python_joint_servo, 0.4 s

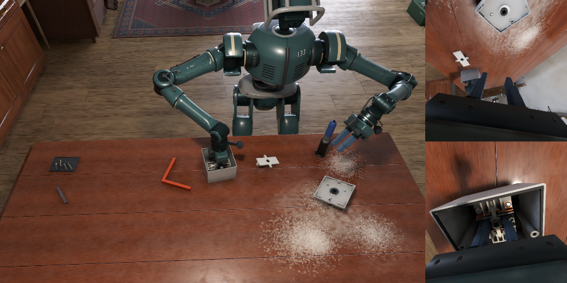R joints 88 63 -108 113 -99 72 -48, 399 -286 37, 0 -1 -100, 98 18 0, 28. L joints 66 59 -55 112 -83 65 129, 479 152 239, 30 -65 -70, 92 -1 40, 40. Torso joints 337. Base. Camera 1177 -335 1121, -64 2 -77, 4 100 -1
right.servo_j([1.528, 1.102, -1.880, 1.981, -1.735, 1.261, -0.837])
right.gripper.move(0.028)
left.servo_j([1.158, 1.033, -0.952, 1.961, -1.442, 1.130, 2.245])
left.gripper.move(0.040)
torso.move(0.337)
base.move(0.000, 0.000, 0.000)

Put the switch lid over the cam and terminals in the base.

right.servo_j([1.609, 1.129, -1.835, 2.023, -1.659, 1.356, -0.844])
left.servo_j([1.147, 1.036, -0.956, 1.963, -1.448, 1.118, 2.240])
torso.move(0.343)
